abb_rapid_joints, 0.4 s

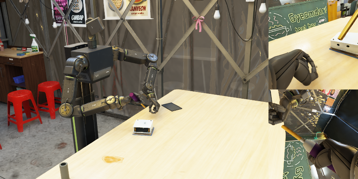R joints 3 31 -29 119 -25 -9 11, 521 -90 187, 94 10 -33, 16 73 67, 0, tips 11 40 100, 17 40 104, 3 37 101, -10 38 102, -23 40 91. L joints 73 44 -113 107 14 -34 113, 492 78 37, -2 -45 -89, -100 8 -2, 0, tips 15 -34 90, 17 -45 91, 6 -37 55, -8 -36 48, -18 -34 44. Torso joints 718. Base. Camera 1445 -1531 837, -54 78 -31, 83 55 -5
T_ROB_R: MoveAbsJ [2.6,31.2,-28.8,118.7,-25.3,-8.9,10.9], vmax, fine, tool0;
T_ROB_R: g_MoveTo 0.0;
T_ROB_R: Set_thumb [11.4,39.8,100.5];
T_ROB_R: Set_index [17.4,40.0,104.0];
T_ROB_R: Set_middle [3.0,36.8,101.5];
T_ROB_R: Set_ring [-10.5,37.9,102.1];
T_ROB_R: Set_little [-22.9,39.7,91.0];
T_ROB_L: MoveAbsJ [73.2,44.3,-113.5,107.4,13.9,-33.7,113.3], vmax, fine, tool0;
T_ROB_L: g_MoveTo 0.0;
T_ROB_L: Set_thumb [15.0,-34.0,89.7];
T_ROB_L: Set_index [16.5,-44.9,91.0];
T_ROB_L: Set_middle [5.7,-37.2,54.6];
T_ROB_L: Set_ring [-8.2,-35.8,48.5];
T_ROB_L: Set_little [-18.3,-34.4,43.9];
Set_torso [718.2];
Set_base [0.0,0.0,0.0];

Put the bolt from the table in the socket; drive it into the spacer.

T_ROB_R: MoveAbsJ [2.8,31.4,-29.1,118.9,-25.1,-9.4,11.0], vmax, fine, tool0;
T_ROB_R: g_MoveTo 0.5;
T_ROB_R: Set_thumb [17.7,67.9,82.8];
T_ROB_R: Set_index [15.5,16.3,89.2];
T_ROB_R: Set_middle [4.0,33.2,99.4];
T_ROB_R: Set_ring [-10.5,37.8,102.1];
T_ROB_R: Set_little [-22.2,39.0,91.1];
T_ROB_L: MoveAbsJ [57.9,49.9,-98.0,105.1,2.4,-19.0,125.1], vmax, fine, tool0;
T_ROB_L: Set_thumb [15.3,-36.5,88.5];
T_ROB_L: Set_index [16.1,-42.8,89.4];
T_ROB_L: Set_middle [5.6,-37.6,55.4];
T_ROB_L: Set_ring [-8.3,-35.2,49.0];
T_ROB_L: Set_little [-18.1,-34.4,43.8];
